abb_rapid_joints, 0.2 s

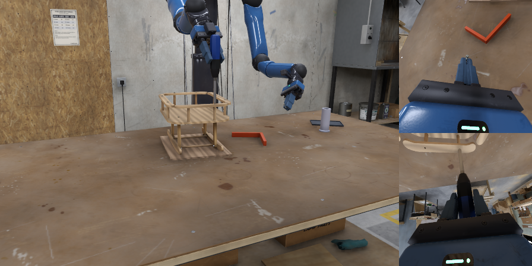R joints 4 60 43 13 -66 -20, 864 -230 346, 61 16 -78, -25 97 0, 36. L joints 10 13 80 44 -62 80, 644 172 124, 59 -52 -62, -81 -33 -49, 2. Torso joints 724. Base. Camera 1982 -561 406, -94 23 -26, 24 97 0
T_ROB_R: MoveAbsJ [4.4,60.3,43.1,12.9,-66.3,-19.9], vmax, fine, tool0;
T_ROB_R: g_MoveTo 36.3;
T_ROB_L: MoveAbsJ [9.6,13.1,79.7,44.1,-61.9,80.3], vmax, fine, tool0;
T_ROB_L: g_MoveTo 1.6;
Set_torso [724.2];
Set_base [0.0,0.0,0.0];

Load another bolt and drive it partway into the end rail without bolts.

T_ROB_R: MoveAbsJ [4.3,60.7,41.4,13.0,-65.1,-20.1], vmax, fine, tool0;
T_ROB_R: g_MoveTo 0.3;
T_ROB_L: MoveAbsJ [6.5,17.1,70.7,50.7,-55.6,89.7], vmax, fine, tool0;
T_ROB_L: g_MoveTo 0.0;
Set_base [0.1,-0.1,0.0];
